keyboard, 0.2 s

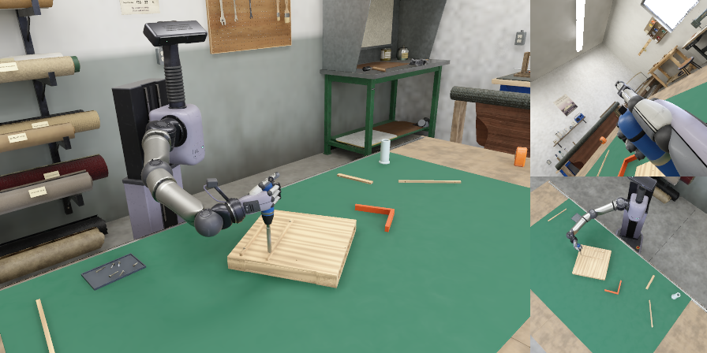R -1 415 1014, 42 -20 88, 89 -8 -45, 0, tips 58 79 66, 18 39 78, 4 32 72, -9 33 70. Base. Camera 654, -2 37 93, 100 4 0

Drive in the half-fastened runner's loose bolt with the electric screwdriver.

> f1
